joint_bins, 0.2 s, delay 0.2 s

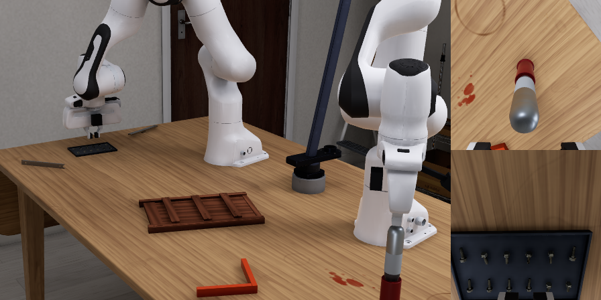R joints -4 25 -35 141 39 23 -158, 388 -689 54, 0 0 -100, -100 9 0, 11. L joints -29 -11 -16 144 -5 47 -86, 375 675 250, -1 0 -100, 71 71 0, 55. Camera 1359 1529 774, -54 -78 -31, -83 56 2

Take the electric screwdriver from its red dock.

127 129 129 128 129 127 127 36 129 136 127 131 130 116 126 177
